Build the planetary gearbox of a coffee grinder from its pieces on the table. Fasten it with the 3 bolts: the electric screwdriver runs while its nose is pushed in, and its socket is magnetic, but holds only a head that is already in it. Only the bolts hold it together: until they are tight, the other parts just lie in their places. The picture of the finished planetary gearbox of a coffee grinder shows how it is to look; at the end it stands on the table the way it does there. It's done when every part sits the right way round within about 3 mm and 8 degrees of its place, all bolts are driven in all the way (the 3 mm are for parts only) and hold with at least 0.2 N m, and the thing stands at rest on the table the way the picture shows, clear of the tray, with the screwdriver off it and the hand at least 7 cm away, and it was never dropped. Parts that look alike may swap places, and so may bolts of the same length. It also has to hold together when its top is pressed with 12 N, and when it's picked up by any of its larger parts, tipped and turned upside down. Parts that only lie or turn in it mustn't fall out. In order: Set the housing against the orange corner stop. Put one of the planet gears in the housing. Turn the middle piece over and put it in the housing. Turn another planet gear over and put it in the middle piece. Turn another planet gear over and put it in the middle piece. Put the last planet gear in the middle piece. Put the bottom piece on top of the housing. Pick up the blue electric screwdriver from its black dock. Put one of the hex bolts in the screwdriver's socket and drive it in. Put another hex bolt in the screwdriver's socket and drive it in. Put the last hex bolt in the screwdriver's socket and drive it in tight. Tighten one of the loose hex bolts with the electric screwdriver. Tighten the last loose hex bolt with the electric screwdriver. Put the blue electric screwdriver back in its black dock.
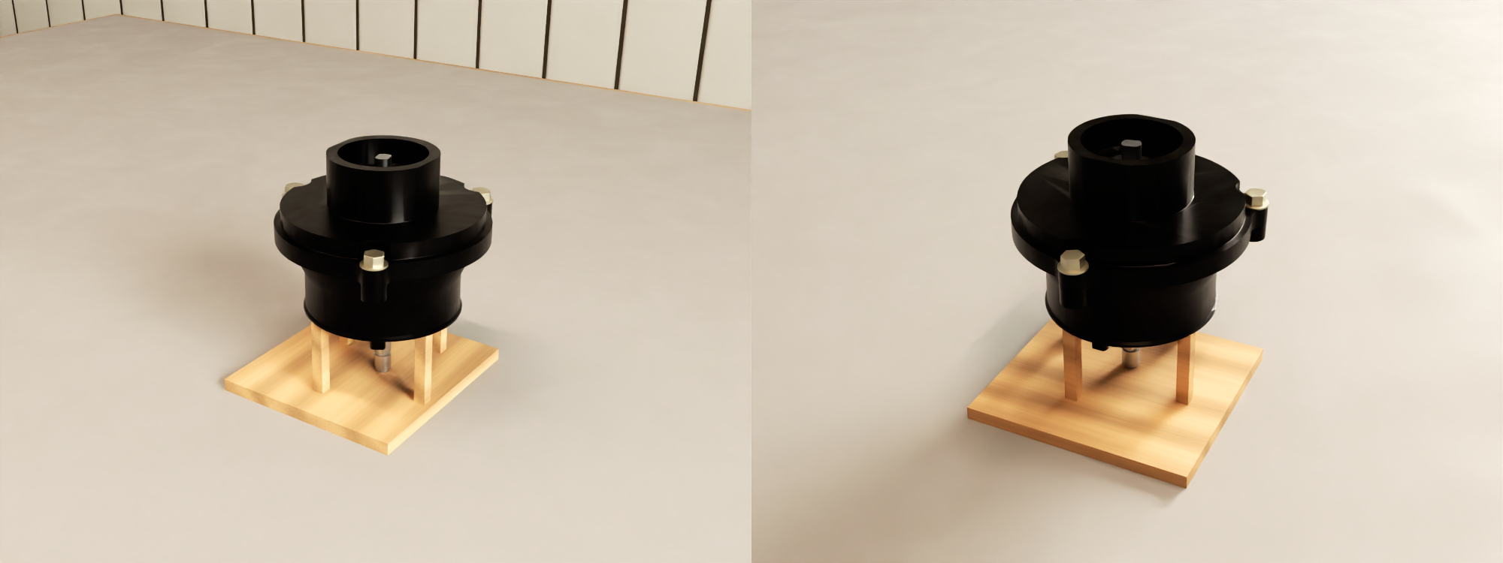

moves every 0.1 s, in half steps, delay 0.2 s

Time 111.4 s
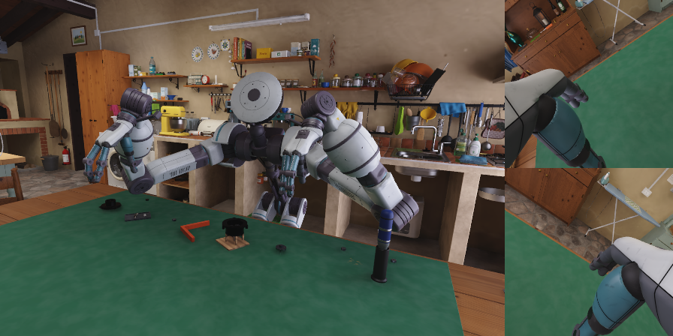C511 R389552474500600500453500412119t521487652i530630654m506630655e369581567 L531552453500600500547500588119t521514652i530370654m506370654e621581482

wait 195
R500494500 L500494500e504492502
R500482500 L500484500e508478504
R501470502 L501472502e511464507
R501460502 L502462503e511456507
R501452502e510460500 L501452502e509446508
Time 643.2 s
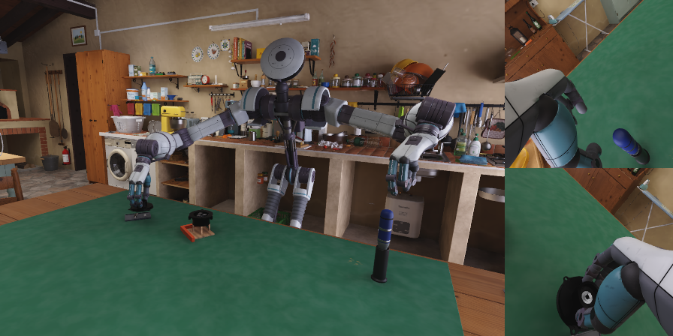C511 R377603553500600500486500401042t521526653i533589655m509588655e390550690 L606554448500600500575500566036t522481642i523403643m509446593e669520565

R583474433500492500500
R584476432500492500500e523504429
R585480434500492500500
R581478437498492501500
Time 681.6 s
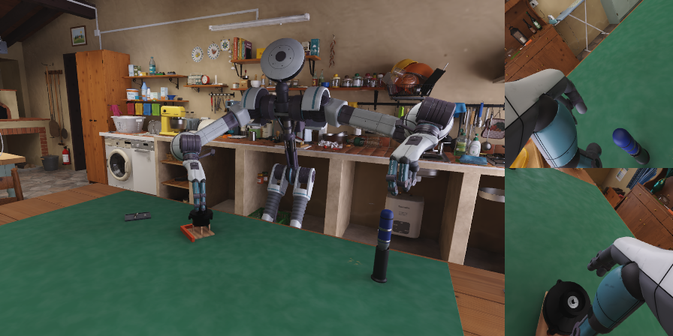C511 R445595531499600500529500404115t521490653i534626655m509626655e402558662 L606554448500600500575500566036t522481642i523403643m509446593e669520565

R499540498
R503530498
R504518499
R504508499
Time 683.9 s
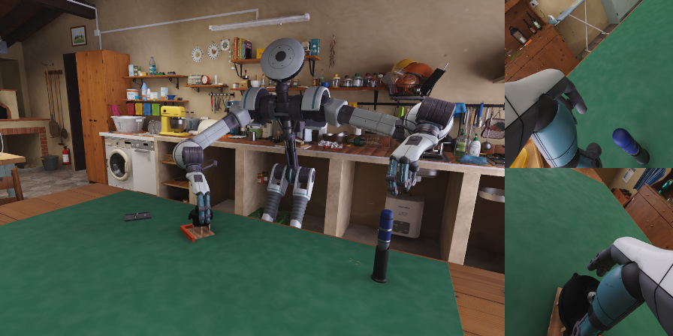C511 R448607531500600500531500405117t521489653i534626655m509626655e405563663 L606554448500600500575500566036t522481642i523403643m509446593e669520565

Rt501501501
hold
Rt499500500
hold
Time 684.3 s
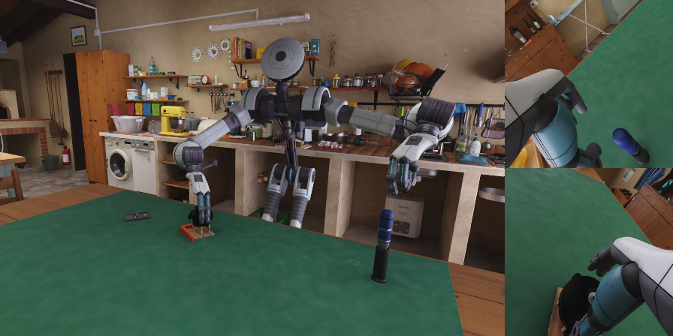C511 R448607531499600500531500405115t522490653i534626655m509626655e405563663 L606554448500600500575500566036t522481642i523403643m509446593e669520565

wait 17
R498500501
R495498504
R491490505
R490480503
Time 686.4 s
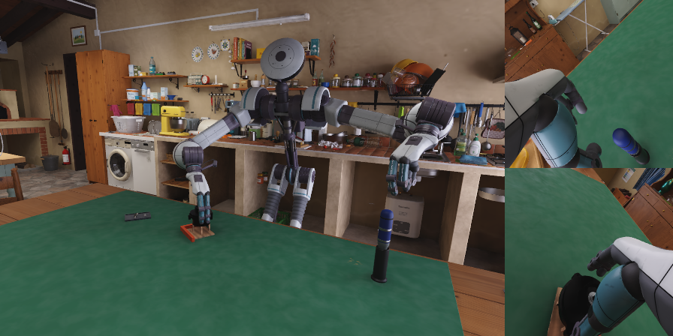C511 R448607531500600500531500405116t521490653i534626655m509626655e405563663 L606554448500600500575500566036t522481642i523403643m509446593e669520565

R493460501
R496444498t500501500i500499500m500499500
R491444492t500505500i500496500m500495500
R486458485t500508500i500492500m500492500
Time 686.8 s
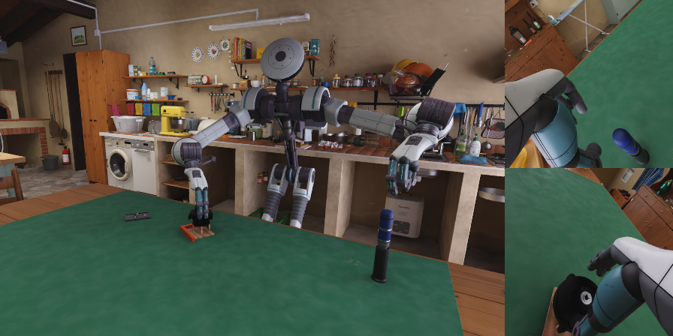C511 R446601532499600500531500405115t521490653i534626655m509626655e403561664 L606554448500600500575500566036t522481642i523403643m509446593e669520565

R481474479t500510500i500490500m500489500
R478490474t500510500i500490500m500489500
R474498472t500511500i500490500m500489500
R474498472t500511500i500490500m500489500
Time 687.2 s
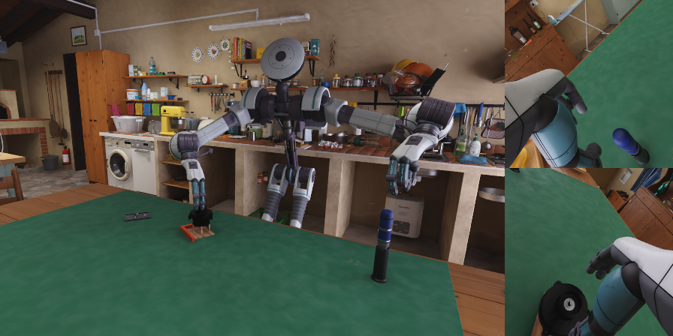C511 R444593529500600500531500405099t522498653i534618655m509618655e402557660 L606554448500600500575500566036t522481642i523403643m509446593e669520565

R475498471t500511500i500490500m500489500
R476498473t500510500i500490500m500495500
R475498471t500503500i500496500m500495500e502488480
R475498471t500502500i500496500m500496500
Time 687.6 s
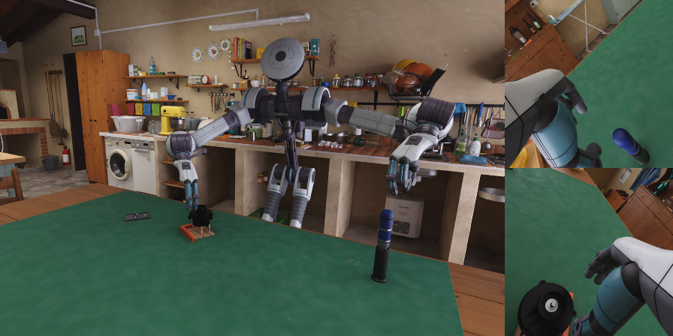C511 R438593523500600500531500405073t521511653i533605655m509604655e403556656 L606554448500600500575500566036t522481642i523403643m509446593e669520565

R476498473t500498500i500500499m500499500
R478498474t500507499i500495499m500497499
R481498479t501517498i500491499m500492498
R487500487t501524497i499488499m500489498
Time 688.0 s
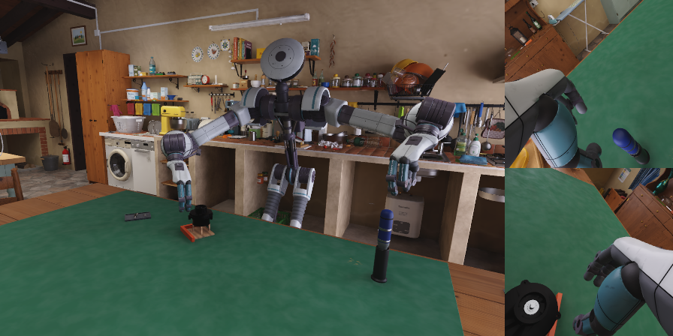C511 R432592517500600500531500405064t522515653i533599655m509600655e404553651 L606554448500600500575500566036t522481642i523403643m509446593e669520565

Rt500496501i500503501m500501501
hold
Ri501508501
R500500500
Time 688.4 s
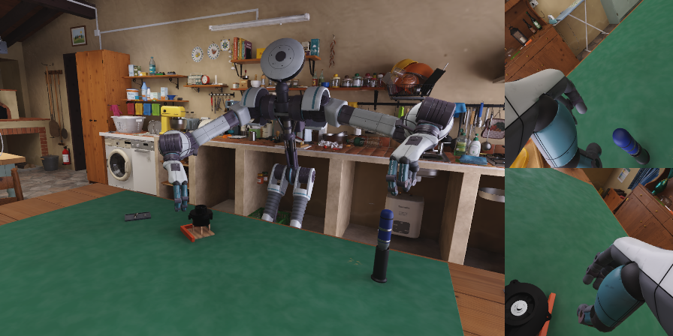C511 R430592514500600500531500405045t522528653i533593654m509594654e405552649 L606554448500600500575500566036t522481642i523403643m509446593e669520565

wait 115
Rt500499500i500502500m500499499
Rt499493501i497510502m499487494
Rt500482501i494518501m498468476
Rt500476500i490525499m499461454
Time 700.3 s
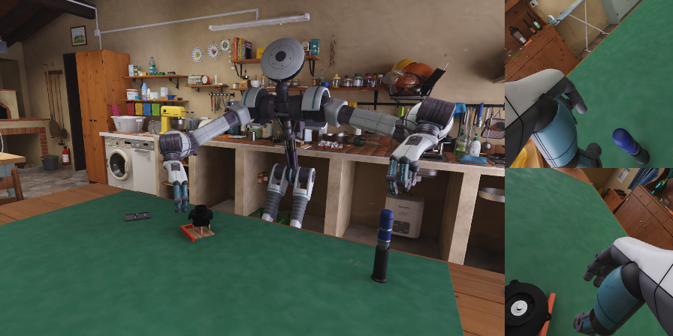C511 R430592514500600500531500405060t522518654i534598655m509598655e405553649 L606554448500600500575500566036t522481642i523403643m509446593e669520565

Rt501476497i491521496m501471448
hold
Rt500492498i497504498m501498485
Rm500499494
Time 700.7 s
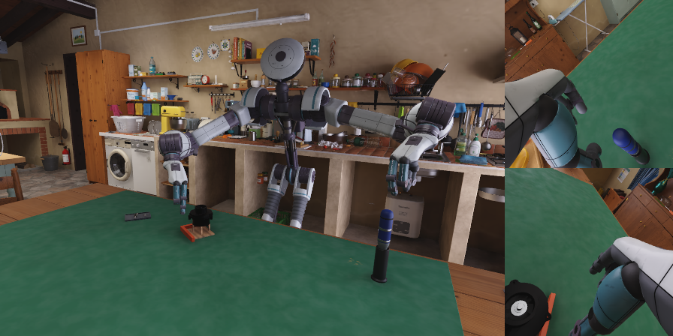C511 R430592514500600500531500405077t521494654i525625655m508557610e405553649 L606554448500600500575500566036t522481642i523403643m509446593e669520565

Rm500500497
hold
hold
hold
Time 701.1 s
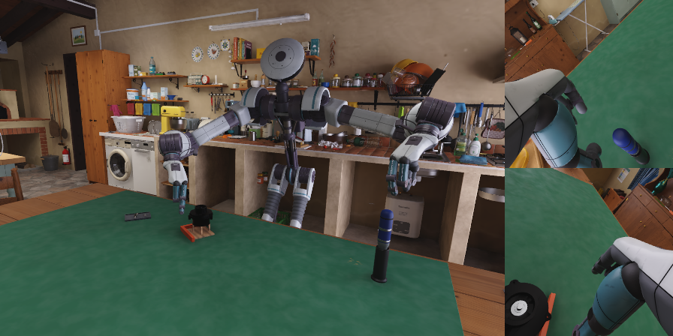C511 R430592514500600500531500405083t521486652i522624654m509554593e405553649 L606554448500600500575500566036t522481642i523403643m509446593e669520565

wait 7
R497500502
R488500507500502500500
R471500515500504500500
R450500526500508500500
R434502536500510500500t500502501i500497500
R427506539499512498500t500505501i500494500
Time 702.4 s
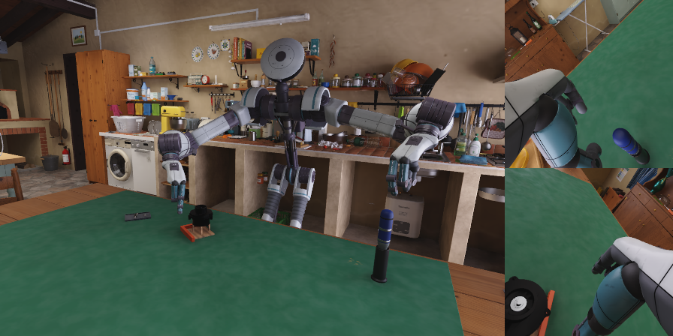C511 R427592516499600500530500405083t521486652i522624654m509555593e404552651 L606554448500600500575500566036t522481642i523403643m509446593e670520565

R428510538500512500500t500509501i500491500e474494548
R434516536500510500500t500511501i500492499
R441518531500508500500t500512501i500492499
R442520530500508500500i499491500
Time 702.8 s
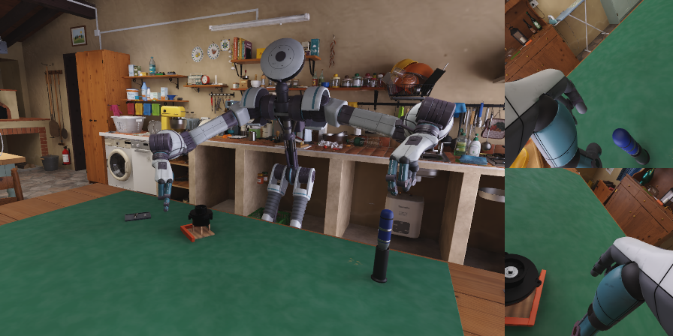C511 R414593523500600500523500403078t521489652i522618656m509555593e399552661 L606554448500600500575501566036t522481642i523403643m509446593e669520565

R439520529500508500500t500504498i500490496
R439522532500510500500t500506499i501490491
R440522534500510500500t500508500i502490486
R441518531500508500500t500509499i503491484
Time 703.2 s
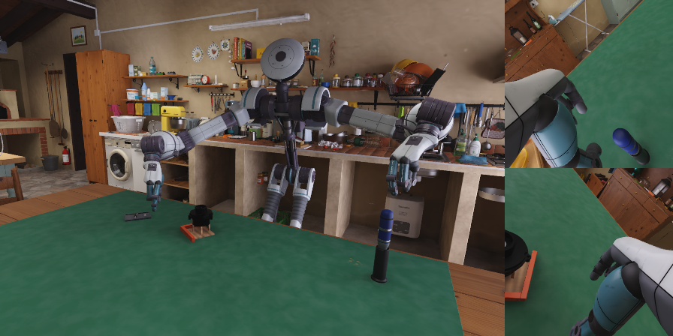C511 R400597530500600500516500401057t522502654i521605654m509555593e396552668 L606554448499600500575501566036t522481642i523403643m509446593e670520565

R439522532501508502500t500510493i502491489e489492531
R439522532501510502500t502512485i502491494
R441522531500510500500t502511481i501490499
R442524533500510500500t501509486i501489500
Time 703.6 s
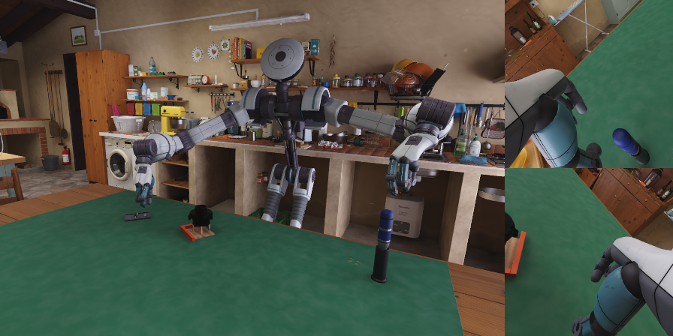C511 R387602538500600500509500400040t522513652i525591636m509555593e394552676 L606554448500600500575501566036t522481642i523403643m509446593e670520565

R441522531500510500500t501509493i501490500
R441520531500508500500t500510498i500495500
R442520533500508500500i500497500
R442522533500510500500t500506500
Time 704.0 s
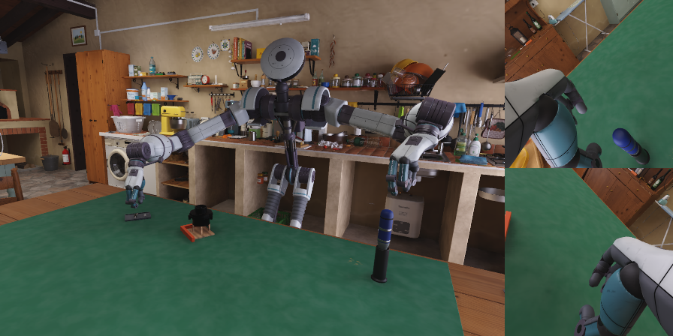C511 R374607545500600500502500400021t524526634i526579635m509555593e393552681 L606554448500600500575500566036t522481642i523403643m509446593e669520565

R443520531500510500500t500507500
R443518531500508503500t500499500i500499500e493492521
R445518530500508503500t501504498i501493497m500500498
R443520531500508500500t501510495i502487494m500499496
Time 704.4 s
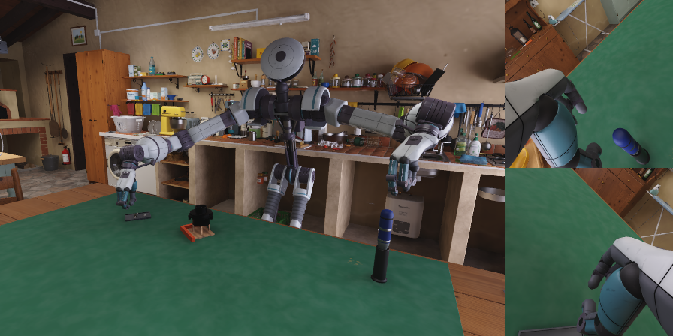C511 R362611552501600500495500400010t524535633i526576635m509555593e392552686 L606554448500600500575500566036t522481642i523403643m509446593e669520565

R445520530500510500500t502517493i503483491
R446518529500508500500i502490495m500500496
R454518526500508500500t499496504i498511505m500500503
R468512517t499494504m500500503
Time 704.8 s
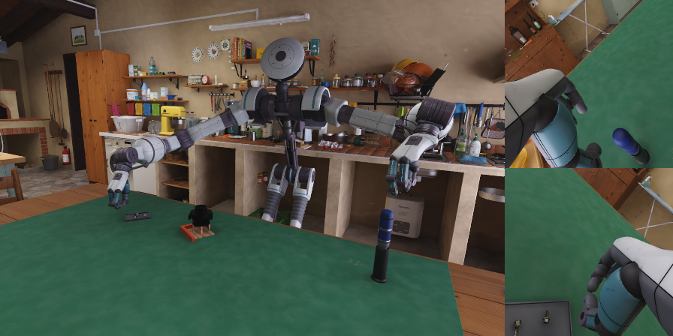C511 R350615558500600500489500401000t525545629i529565630m509554589e391551689 L606554448500600500575500566036t522481642i523403643m509446593e669520565

R480506510t499493504i498511505m500500503
Rm500501502
R498502501501502502500t500499501
hold
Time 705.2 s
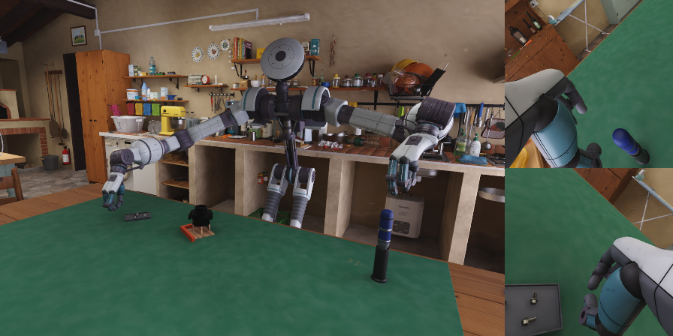C511 R343618562500600500486500401002t524542632i527575635m509554591e391551690 L606554448500600500575500566036t522481642i523403643m509446593e669520565

hold
hold
hold
hold
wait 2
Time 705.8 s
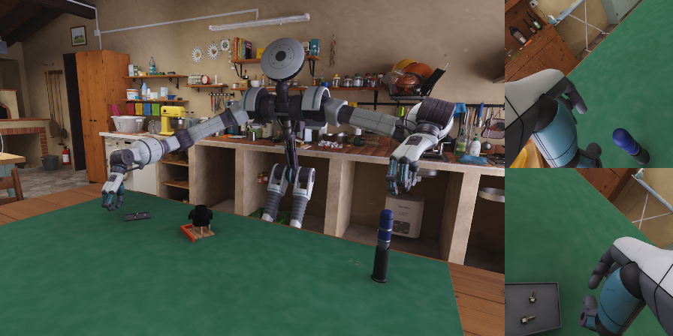C511 R342618563500600500485500401004t524541633i527576635m509555593e391551690 L606554448500600500575500566036t522481642i523403643m509446593e669520565

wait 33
Li500499501
Lt501505504i501493506m499499510
Lt504516510i503481511m498488535
Lt496525510i508473510m499455556
Lt497525506i506479505m501428550
Lt499517501i508487500m502445528
Lt501508499m502463505
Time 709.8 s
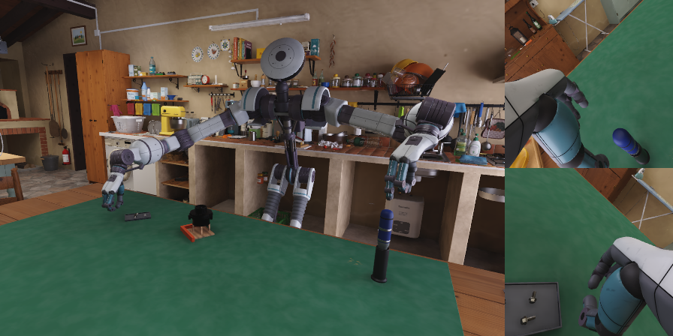C511 R342618563500600500485500401004t524541633i527576635m509555593e391551690 L606554448500600500575500566080t522501653i528378655m507423640e669520565

Lt501503499m501486499
hold
hold
hold
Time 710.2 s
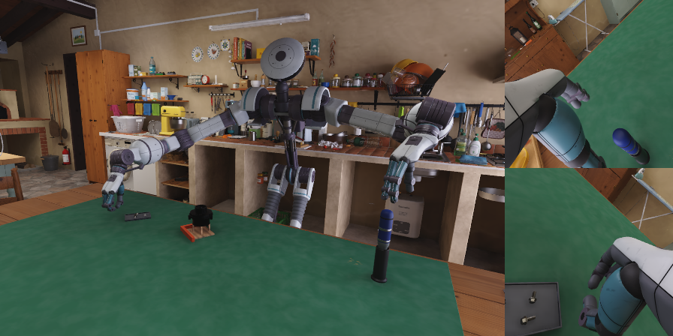C511 R342618563500600500485500401004t524541633i527576635m509555593e391551690 L606554448500600500575500566119t522513652i534370654m509372655e669520565

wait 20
Lt499493501i500501500m500502500
L498502501t499490501i500505501m500505500
L500504503t499487501i500508501m500508500
L498506504t500488500i500510500m500510500
L496508505t500489500i500510500m500511500
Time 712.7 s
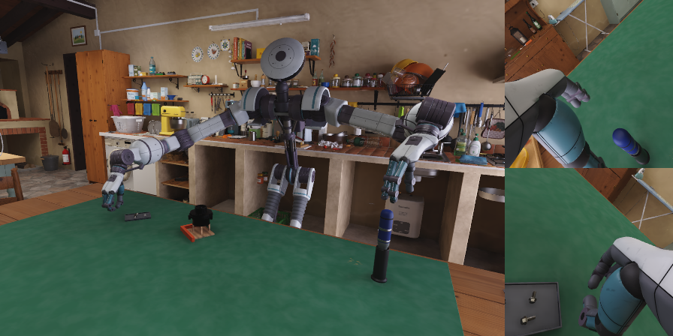C511 R342618562500600500485500401004t524541633i527576635m509555593e391551690 L606554448500600500575500566115t521508653i534372654m509372654e670520565

L493510508t500489500i500510500m500511500
L495512509501500502500t500489500i500510500m500511500
L495512509i500511500m500511500
L495512509t500494500i500511500m500512500
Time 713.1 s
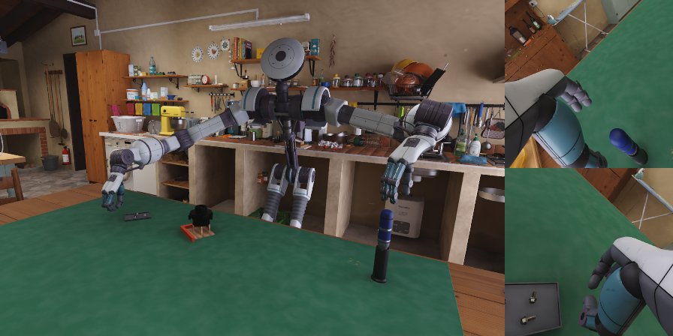C511 R342618563500600500485500401004t524541633i527576635m509555593e391551690 L605556449500600500575500566088t521494653i534385655m509385654e670520566

L495512509t500496500i500511500m500511500
L495512509503500500500i500505500m500505500
L495512509t500497500i500504500m500504500
L492512509t500499500i500501500m500501500
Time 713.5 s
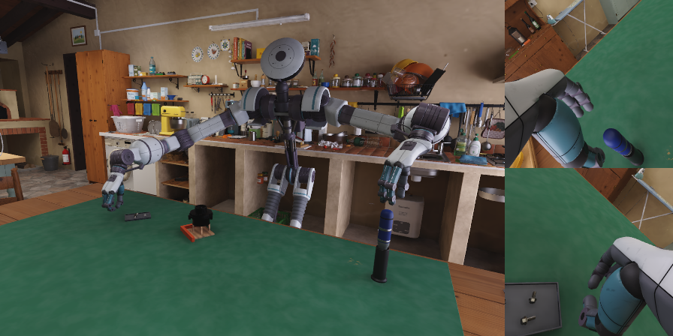C511 R342618562500600500485500401004t524541633i527576635m509555593e391551690 L604559451499600500575501566065t521485653i533399655m509399654e672521567

L495512509t501490499i500506499m500505499
L495512509t501482498i499510499m500509498
L495522506501500502500t501481498i499510499m500509498
L495534506t499506501i500496501m500497501
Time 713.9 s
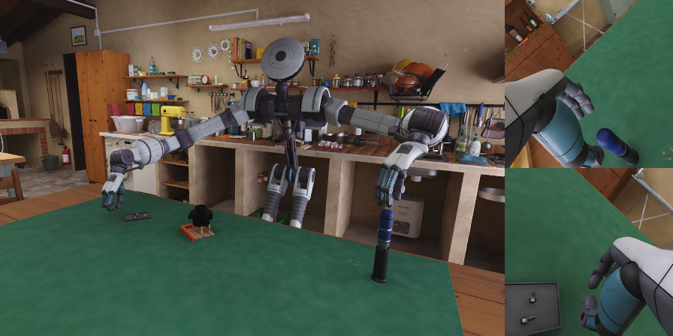C511 R342618562500600500485500401004t524541633i527576635m509555593e391551690 L603561453499600501575500566058t522482653i533403655m509403654e673521568

L496552505
L500566503t499506502i501499501m500499502
L501568502t500497500i501505500m500504500
L500562500m500505500
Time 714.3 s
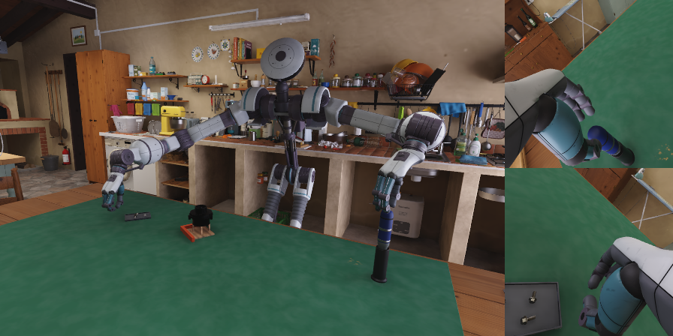C511 R342618563500600500485500401004t524541633i527576635m509555593e391551690 L602568455498600502575500566050t521476653i533405655m509405654e673522570

L500554500t500498500i500501500m500501500
L500548500t500494499i499503499m500502499
L500542500t501487498i499507499m500506499
L500540500t502477495i499512498m500511497
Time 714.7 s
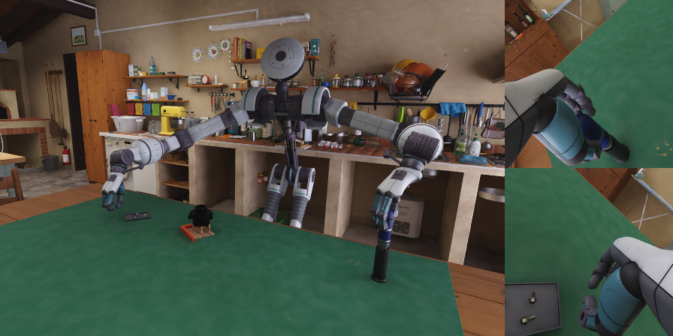C511 R342618562500600500485500401004t524541633i527576635m509555593e391551690 L602580455498600502575500566044t522473653i534410655m509409654e673527570

L500532500t502475493i499512497m500511496e499504498
L499522498t501481495i499507498m500507498
L498522497t501483496i499508498
L498520497t501485496
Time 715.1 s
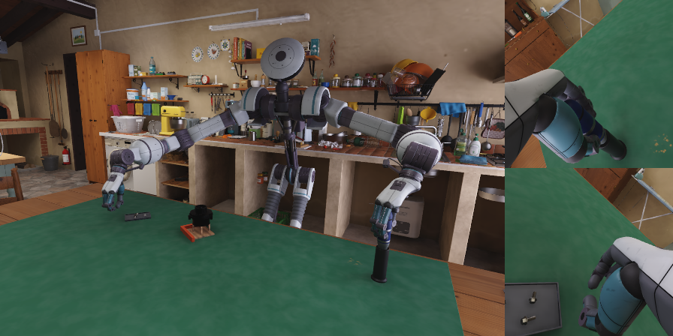C511 R343617563500600500485500401004t524541633i527576635m509555593e391551690 L602588455498600502575500566028t522464652i533416654m509416652e672529571

Li499508499
Lt501486497i499507499
R499500496 Lt501487497i499506499m500504499
Lt501488498
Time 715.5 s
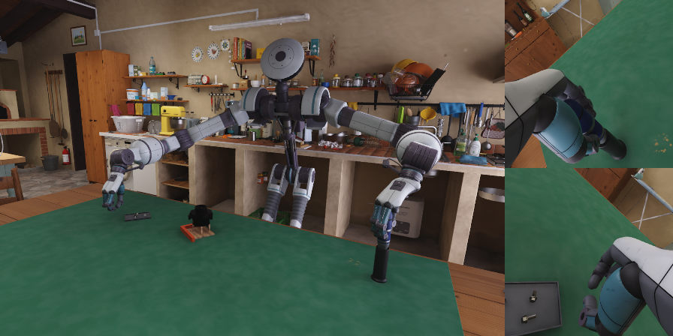C511 R342618563500600500485500401004t524541633i527576635m509555593e391552690 L602588455498600501575500566028t522464652i533416653m509416653e672528571

Lt501489498i500505499m500503500
Lt501490498i500504499
Lt501490498m500502500
Lt500492499i500503500
L496522498
L496522498t500493499m500501500
L498518497t501493499i499502500
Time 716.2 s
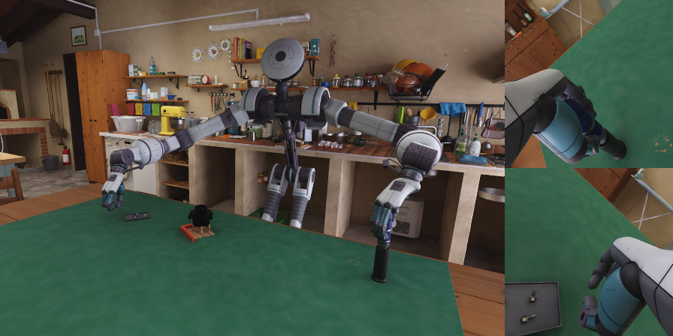C511 R342618563500600500485500401004t524541633i527576635m509555593e391552690 L602589455498600501575500566029t522465652i534416654m509416653e672528570

L500502497t501496500i499500500m500499501
L499502498i500499500
hold
Lt500496499
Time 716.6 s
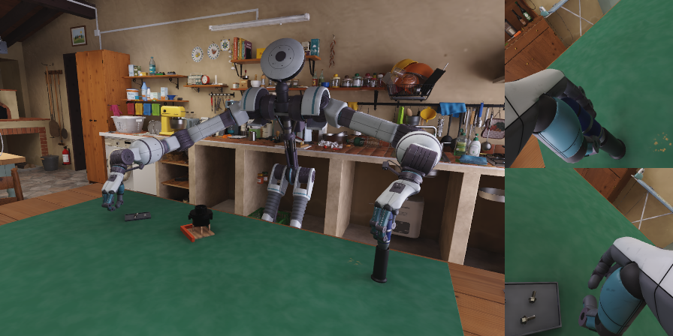C511 R342617563500600500485500401004t524541633i527576635m509555593e391551690 L602590455498600502575500566029t522466652i533416654m509416653e672529570

R500502500 Li500501500
Lt500494499i499503500m500502500
Lt500495499
Lt500497500i500501500m500501500
Lt500498500m500499500
hold
Lt500499500i500499500
Lt500496499i500501500m500501500
Lt501487497i499505499m500505499
